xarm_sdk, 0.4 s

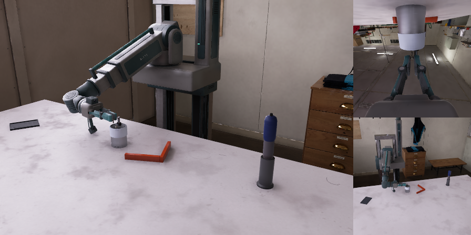R 559 125 103, 10 99 -6, -100 10 0, 8. Base. Camera 1387 972 515, -78 -53 -34, -56 83 0
arm.set_servo_cartesian([559.4, 124.7, 102.7, -175.2, 86.8, -90.9])
arm.set_gripper_position(73)
base.move(0.0, 0.0, 0.0)

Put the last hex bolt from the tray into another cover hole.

arm.set_servo_cartesian([559.4, 124.7, 100.7, -186.6, 86.8, -102.3])
arm.set_gripper_position(0)
